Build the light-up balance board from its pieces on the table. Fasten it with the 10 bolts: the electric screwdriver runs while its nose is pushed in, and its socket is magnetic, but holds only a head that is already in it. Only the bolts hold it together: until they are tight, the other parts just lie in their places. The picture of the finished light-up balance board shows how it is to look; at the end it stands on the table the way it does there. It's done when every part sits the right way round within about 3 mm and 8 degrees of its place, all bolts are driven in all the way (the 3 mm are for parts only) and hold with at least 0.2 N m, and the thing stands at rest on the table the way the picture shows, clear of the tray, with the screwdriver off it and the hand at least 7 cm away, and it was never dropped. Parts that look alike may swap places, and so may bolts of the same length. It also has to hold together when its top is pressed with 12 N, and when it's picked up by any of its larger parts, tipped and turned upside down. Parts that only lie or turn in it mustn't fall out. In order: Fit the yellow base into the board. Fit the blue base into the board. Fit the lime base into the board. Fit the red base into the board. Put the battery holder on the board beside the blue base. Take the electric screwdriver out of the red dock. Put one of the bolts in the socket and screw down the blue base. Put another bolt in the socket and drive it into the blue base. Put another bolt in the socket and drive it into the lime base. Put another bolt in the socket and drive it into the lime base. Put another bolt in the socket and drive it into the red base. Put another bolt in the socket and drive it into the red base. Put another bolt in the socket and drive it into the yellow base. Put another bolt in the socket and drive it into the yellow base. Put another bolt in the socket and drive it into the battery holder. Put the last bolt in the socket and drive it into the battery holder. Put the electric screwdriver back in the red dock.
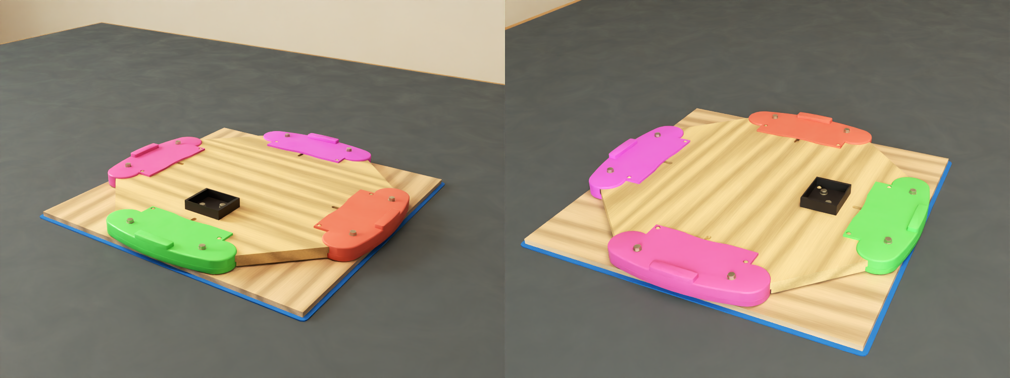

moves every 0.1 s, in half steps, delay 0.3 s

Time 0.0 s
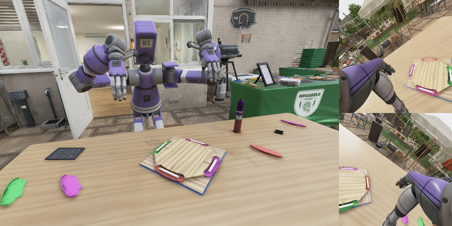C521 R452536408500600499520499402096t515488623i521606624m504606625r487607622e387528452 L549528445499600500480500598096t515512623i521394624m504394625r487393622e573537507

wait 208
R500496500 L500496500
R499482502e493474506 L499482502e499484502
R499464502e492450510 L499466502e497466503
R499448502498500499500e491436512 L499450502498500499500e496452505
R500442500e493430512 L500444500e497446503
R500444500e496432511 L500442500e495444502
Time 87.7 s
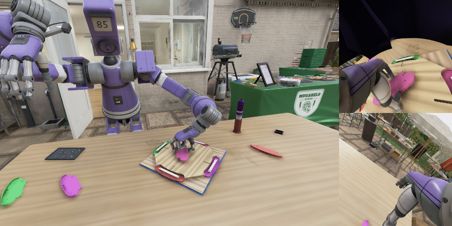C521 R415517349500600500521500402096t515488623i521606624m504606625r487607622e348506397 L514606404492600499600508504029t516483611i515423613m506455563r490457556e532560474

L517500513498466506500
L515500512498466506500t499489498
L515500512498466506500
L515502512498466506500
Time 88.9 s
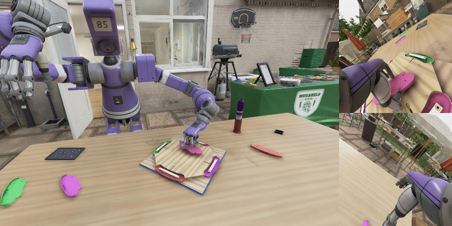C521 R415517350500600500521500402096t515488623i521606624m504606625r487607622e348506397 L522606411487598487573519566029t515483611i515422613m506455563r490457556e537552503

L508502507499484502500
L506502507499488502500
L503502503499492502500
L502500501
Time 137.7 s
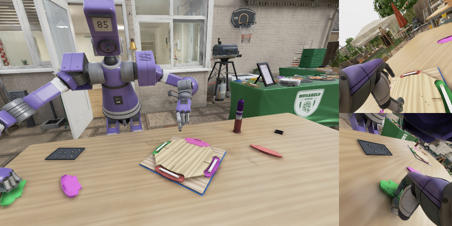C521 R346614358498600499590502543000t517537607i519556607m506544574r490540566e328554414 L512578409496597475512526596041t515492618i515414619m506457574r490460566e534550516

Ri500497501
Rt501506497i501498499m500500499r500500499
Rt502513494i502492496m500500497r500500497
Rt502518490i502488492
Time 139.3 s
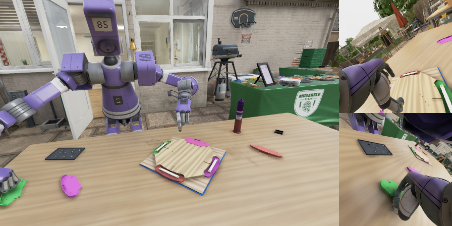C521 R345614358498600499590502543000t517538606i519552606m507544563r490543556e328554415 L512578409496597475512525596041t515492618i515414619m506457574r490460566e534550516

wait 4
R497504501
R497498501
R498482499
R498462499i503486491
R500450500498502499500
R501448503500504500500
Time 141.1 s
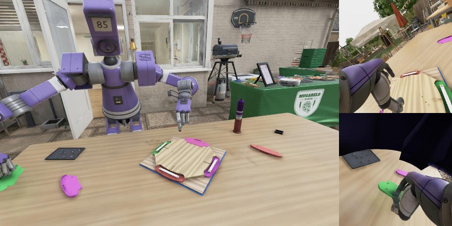C521 R347598360498600499598502519000t517538606i519551607m507545563r490543556e317551423 L512578409496597475512525596041t515492618i515414619m506457574r490460566e534550516

R511480511499550497500
R511478511501550498500e463456542
R511478511501552498500
R510480512501548498500
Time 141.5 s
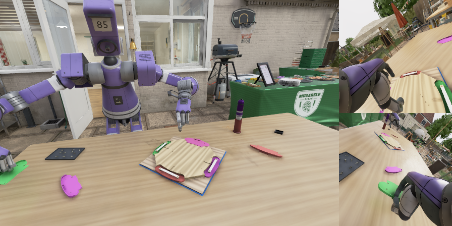C521 R349593362497600500597503478000t517538606i519551607m507545563r490543556e306546435 L512578409496597475512525596041t515492618i515414619m506457574r490460566e534550516

R510480512499548497500
R510480512499548497500
R512482513499542497500
R514482514497538497500
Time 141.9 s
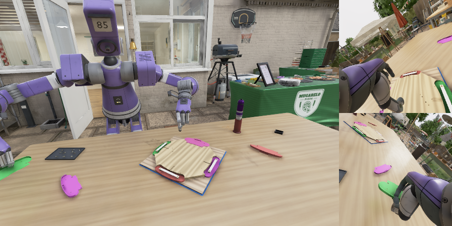C521 R352589365498600501583502445000t517538606i519551607m507545563r490543556e300535443 L512578409496597475512525596041t515492618i515414619m506457574r490460566e534551516

R517484517493532495500
R520484520490528492500
R524482526487520489500
R530482533482510487500t503515490
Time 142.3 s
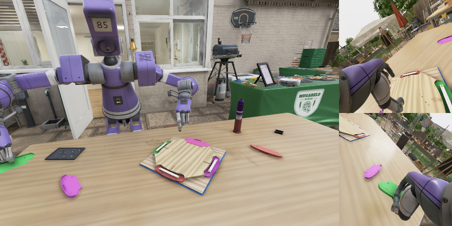C521 R354585367500600499564499423000t517538606i519551607m507545563r490543556e297523447 L512578409496597475512525596041t515492618i515414619m506457574r490460566e534551516

R530484535482504487500
R526486529483502487500
R518490522488502491500
R513494516490500492500
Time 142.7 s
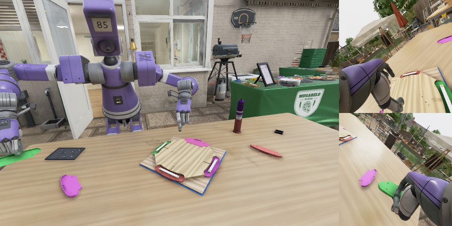C521 R360581373507599487554486417000t517538606i519551607m507545563r490543556e297508451 L512578409496597475512525596041t515492618i515414619m506457574r490460566e534551516

R508496512
hold
hold
hold
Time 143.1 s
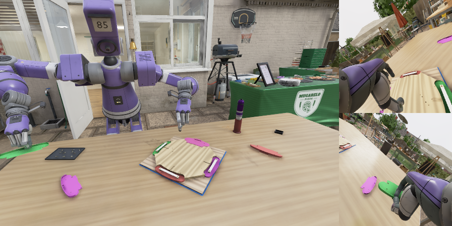C521 R364579377513597479552475418000t517538606i519551607m507545563r490543556e297507454 L512578409496597475512525596041t515492618i515414619m506457574r490460566e534551516

hold
hold
Ri503486489
hold
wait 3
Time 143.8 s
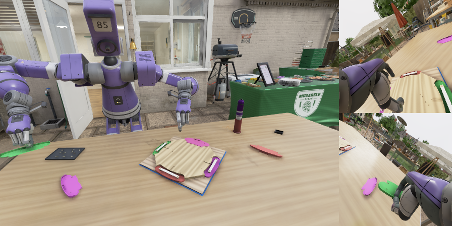C521 R364579377513597479552475418000t517538606i520551607m507545563r490543556e297507454 L512578409496597475512525596041t515492618i515414619m506457574r490460566e534551516

L500494500
L500484500
Rt503515491 L499466502
L500444500
L500424500
L502412501
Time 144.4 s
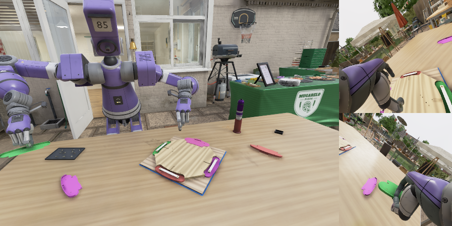C521 R364579377513597479552475418000t517538606i520551607m507545563r490543556e297507454 L512576409496597475512525596041t515492618i515414619m506457574r490460566e535550515

L501408503
L499414502
L497428501
L500450500
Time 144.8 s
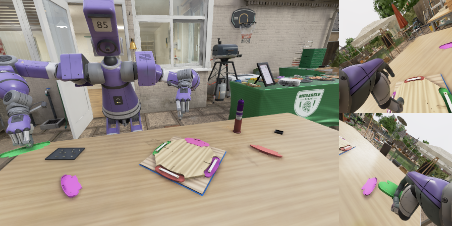C521 R364579377513597479552475418000t517538606i520551607m507545563r490543556e297507454 L512560409496597475513526596041t515492618i515414619m506457574r490460566e538544511

L500470500
L500486500
hold
hold
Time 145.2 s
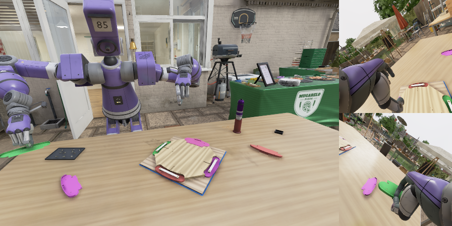C521 R364579377513597479552475418000t517538606i520551607m507545563r490543556e297507454 L512547410496597475513526596041t515492618i515414619m506457574r490460566e541538508

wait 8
B500502500
B500504500
B500507500
B500510500
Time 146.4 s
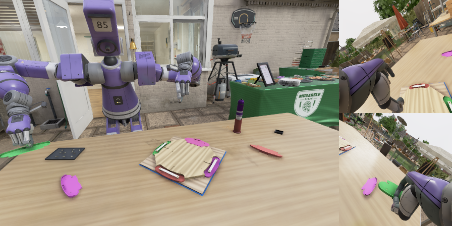C521 R364579377513597479552475418000t517538606i520551607m507545563r490543556e297507455 L512546410496597475513525596041t515492618i515414619m506457574r490460566e541538508

B500513500
B500514500
B500517500
B500519500
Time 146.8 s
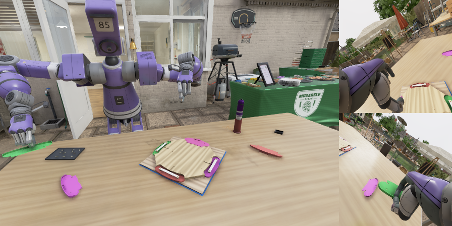C521 R367579378513597479552475418000t517538606i520551607m507545563r490543556e301507455 L515546410496597475513525596041t515492618i515414619m506457574r490460566e545538509

Ri503486488 B500522500
B501523500
B501525500
B500528500
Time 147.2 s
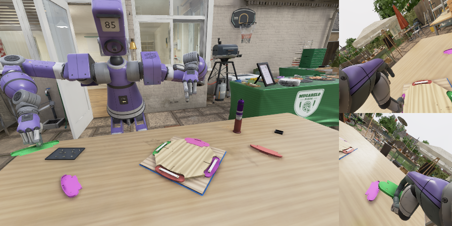C521 R374579379513597479552475418000t517538606i520551607m507545563r490543556e308507457 L522546412496597475513525596041t515492618i515414619m506457574r490460566e552538510

B500530500
B500532500
B500533500
B500534500
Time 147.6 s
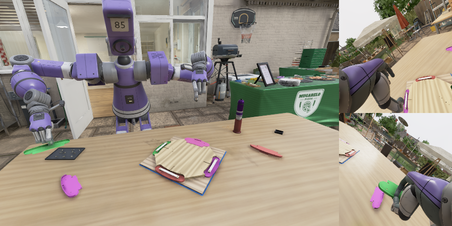C521 R385579381513597479552475418000t517538606i520551607m507545563r490543556e319507459 L532546414496597475513525596041t515492618i515414619m506457574r490460566e563538512

B501536500
B501537500
B500539500
B500539500
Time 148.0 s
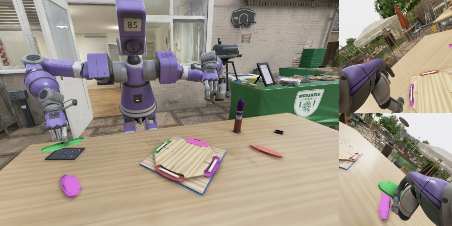C521 R398579384513597479552475418000t517538606i520551607m507545563r490543556e333507462 L546546417496597475513525596041t515492618i515414619m506457574r490460566e577538515

B500540500
B500541500
B500542501
Rt503515492 B501542501
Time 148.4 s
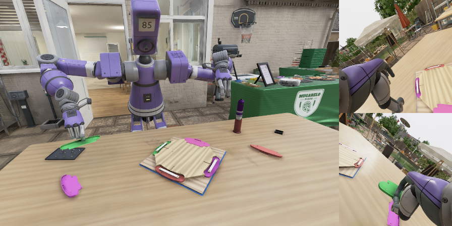C521 R414579387513597479552475418000t517538606i520551607m507545563r490543556e349507465 L562546420496597475513526596041t515492618i515414619m506457574r490460566e593538518

B501542500
B501543500
B500543500
B500542500
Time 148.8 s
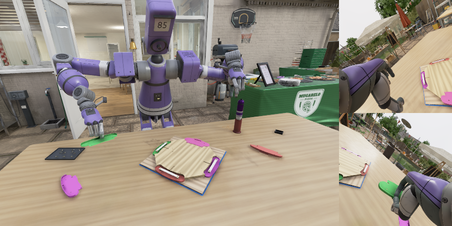C521 R429579390513597479552475418000t517538606i520551607m507545563r490543556e362507468 L577546423496597475512526596041t515492618i515414619m506457574r490460566e606538521

B500542500
B500542500
B501541500
B501540500
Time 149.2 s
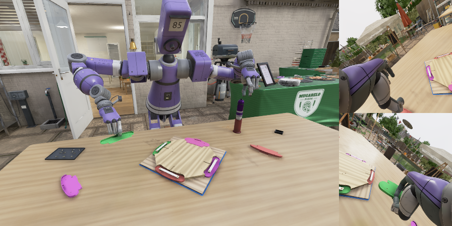C521 R448579394513597479552475418000t517538606i520551607m507545563r490543556e383507472 L596546427496597475513525596041t515492618i515414619m506457574r490460566e627538526

B500538500
B500538500
B500537500
Rt504514492 B501536500
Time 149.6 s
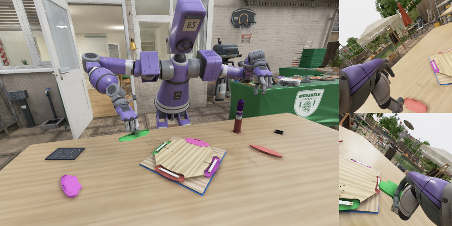C521 R465579397513597479552475418000t517538606i520551607m507545563r490543556e399507475 L613546430496597475512525596041t515492618i515414619m506457574r490460566e643538529

B500534500
B500533500
B500531500
B501529500
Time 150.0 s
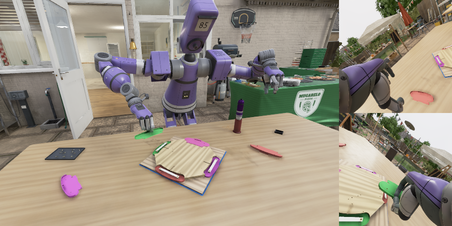C521 R480579401513597479552475418000t517538606i520551607m507545563r490543556e414507478 L627546434496597475512526596041t515492618i515414619m506457574r490460566e658538532

B500526500
B500524500
B500522500
B500521500
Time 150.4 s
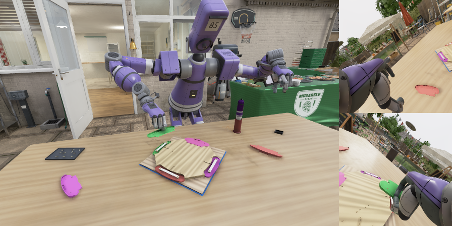C521 R492579403513597479552475418000t518538606i520551606m507545563r490543556e426507481 L640546436496597475512526596041t515492618i515414619m506457574r490460566e670538534

B500518500
B500516500
B501513500
B500511500
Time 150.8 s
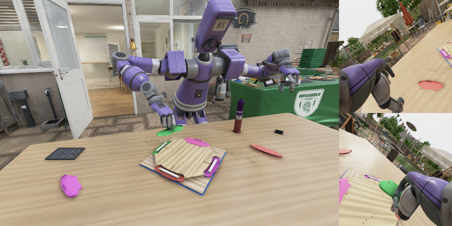C521 R501579405513597479552475418000t518538606i520551606m507545563r490543556e434507483 L649546438496597475512525596041t515492618i515414619m506457574r490460566e678538536

B500508500
B500506500
hold
hold
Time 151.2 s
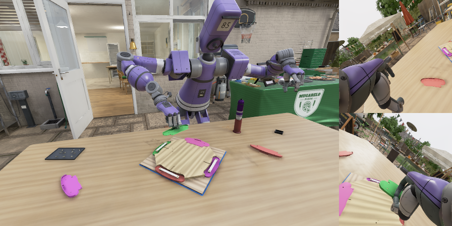C521 R506579406513597479552475418000t518538606i520551606m507545563r490543556e439507483 L654546439496597475512525596041t515492618i515414619m506457574r490460566e683538537

hold
hold
hold
hold
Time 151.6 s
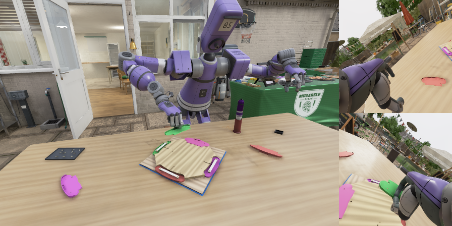C521 R507579406513597479552475418000t518538606i520551606m507545563r490543556e439507484 L655546439496597475512525596041t515492618i515414619m506457574r490460566e684538537

hold
hold
hold
hold
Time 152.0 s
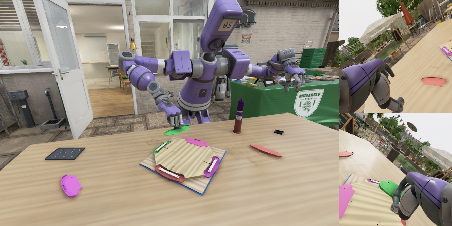C521 R507579406513597479552475418000t518538606i520551606m507545563r490543556e439507484 L655546439496597475512525596041t515492618i515414619m506457574r490460566e684538537

hold
Ri503486487
hold
hold
Ri503486488
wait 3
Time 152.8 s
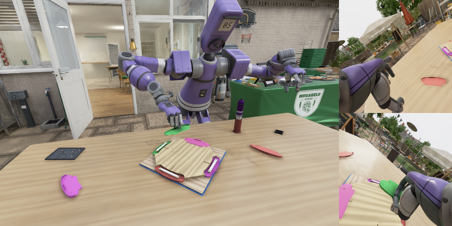C521 R507579406513597479552475418000t518538606i520551606m507545563r490543556e439507484 L655546439496597475512525596041t515492618i515414619m506457574r490460566e684538537

hold
hold
R503500499504502500500
R505500498511506498500
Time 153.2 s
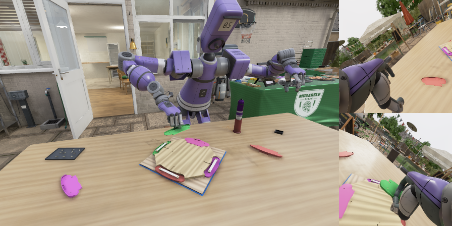C521 R507579406513597479552475418000t518538606i520551606m507545563r490543556e439507484 L655546439496597475512525596041t515492618i515414619m506457574r490460566e684538537

R508502495521514495500t502514492
R511504489533522491500
R513504488540526489500
R514502490540526489500
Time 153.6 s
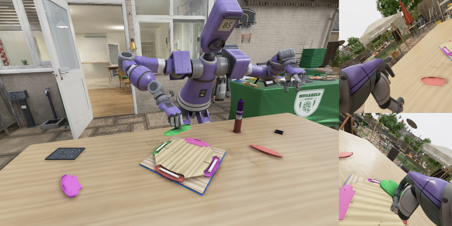C521 R508579406513598484550479416000t518538606i520551606m507545563r490543556e440507483 L655546439496597475512525596041t515492618i515414619m506457574r490460566e684538537

R515502493542526490500
R514504490545528489500
R513506488547530490500
R513508488547528490500
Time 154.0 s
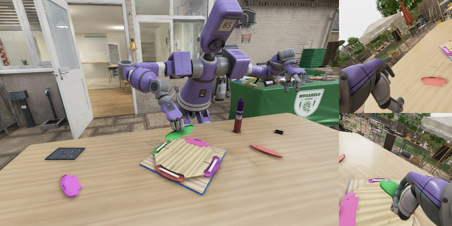C521 R511580405521597511530504405000t518538606i520551606m507545563r490543556e440523475 L655546439496597475513525596041t515492618i515414619m506457574r490460566e684538537

R512508490545528489500
R514510492547528490500
R512508492547528490500
R512508492547528490500
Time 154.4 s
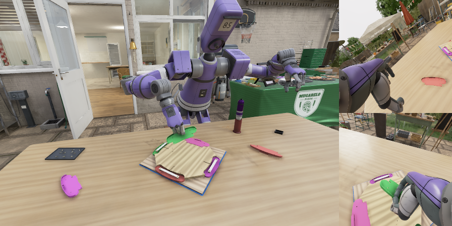C521 R514581404534587536512534407000t518538606i520551606m507545563r490543556e447541466 L655546439496597475512525596041t515492618i515414619m506457574r490460566e684538537

R512508492542528490500
R512508492541528492500
R511508493542528490500
R511510493542526490500
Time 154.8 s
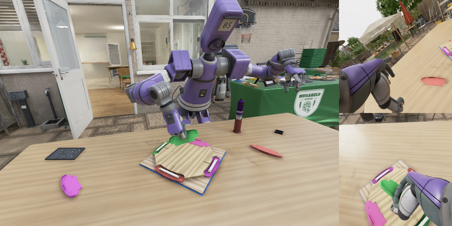C521 R517582403547571552499560420000t518538606i520551606m507545563r490543556e452547460 L655546439496597475512525596041t515492618i515414619m506457574r490460566e684538537

R511512493545526489500
R513510494545528489500e522510481
R512508496547530490500
R511508498545530489500
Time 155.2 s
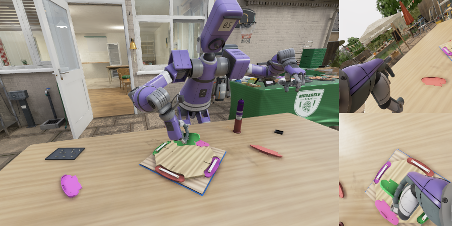C521 R520583402564547561490584446000t519538606i520551606m507545563r490543556e460552453 L655546439496597475512525596041t515492618i515414619m506457574r490460566e684538537

R512510496545528489500
R512510496545528489500
R511510498540524491500
R509508499531520492500t501515492
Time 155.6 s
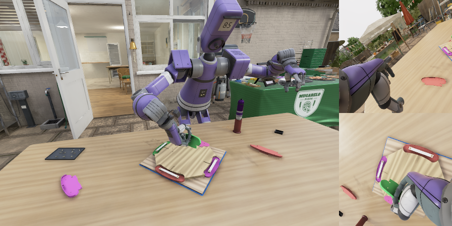C521 R523584401580521556489597479000t519538606i520551606m507545563r490543556e464555450 L655546439496597475513526596041t515492618i515414619m506457574r490460566e684538537

R506504500521514495500
R504502500511508498500
hold
hold
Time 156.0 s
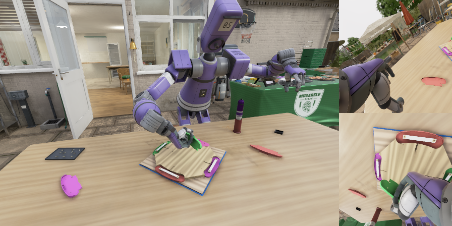C521 R526585400588505547493600504000t518538606i520551606m507545563r490543556e466558450 L655546439496597475512525596041t515492618i515414619m506457574r490460566e684538537

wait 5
Rt501515491
hold
hold
hold
Ri503486489
hold
hold
R500500500501500498500
hold
hold
hold
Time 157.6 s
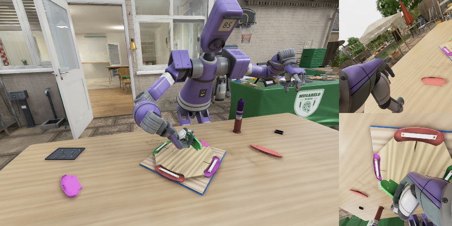C521 R526585400589504546493600505000t518538606i520551606m507545563r490543556e467558450 L655546439496597475512525596041t515492618i515414619m506457574r490460566e684538537

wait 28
Rt500515490
hold
hold
hold
hold
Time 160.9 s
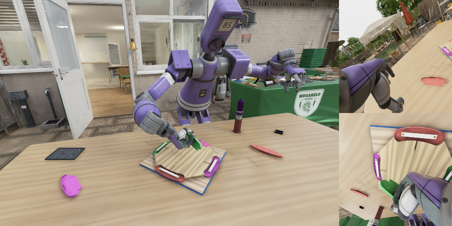C521 R526585400589503546494600505000t518538606i520551606m507545563r490543556e467558450 L655546439496597475512525596041t515492618i515414619m506457574r490460566e684538537

hold
hold
hold
hold
hold
Ri503486490
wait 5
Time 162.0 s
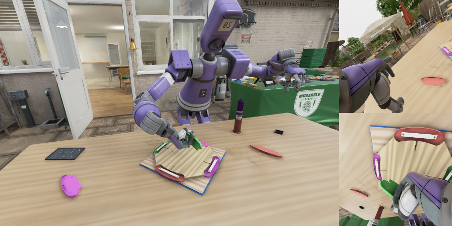C521 R526585400589503546494600505000t518538606i520551606m507545563r490543556e467558450 L655546439496597475512525596041t515492618i515414619m506457574r490460566e684538537

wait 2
R500506504
R502514507
R500526511
R500532511
R499534508
R500530504
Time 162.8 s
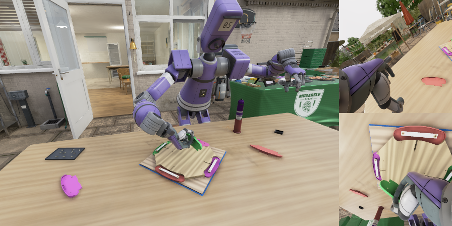C521 R526586401589503546494600505000t518538606i520551606m507545563r490543556e466558450 L655546439496597475512525596041t515492618i515414619m506457574r490460566e684538537

R499524502
R499516502
R499510502
hold
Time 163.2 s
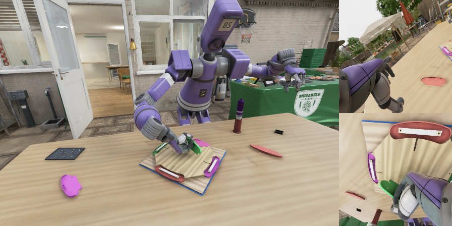C521 R526593402589503546494600506000t518538606i520551606m507545563r490543556e467561452 L655546439496597475512525596041t515492618i515414619m506457574r490460566e684538537

hold
hold
hold
hold
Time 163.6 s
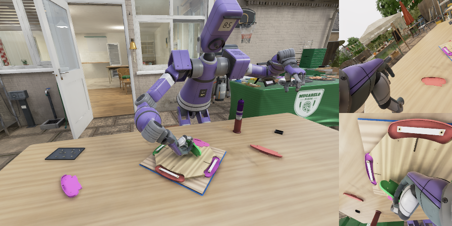C521 R526595403589503546494600505000t518538606i520551606m507545563r490543556e467562452 L655546439496597475512525596041t515492618i515414619m506457574r490460566e684538537

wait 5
Rt500513491i503488491
R499504497502498501500t499511493i502490493
R499506497t499509495i502492495
R500508500t498507495i501493495
R499508502t499506496i502494495
R500506500t499505497i501495496
R500506500i498497498
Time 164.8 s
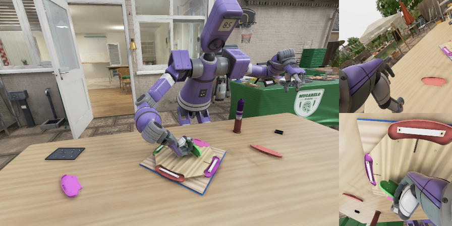C521 R526596402588503547494600506000t517538606i519551606m507545563r490543556e468562452 L655546439496597475512525596041t515492618i515414619m506457574r490460566e684538537

Ri496498499
Rt501506497i499497498
Rt501507497i500495498
Ri501495497
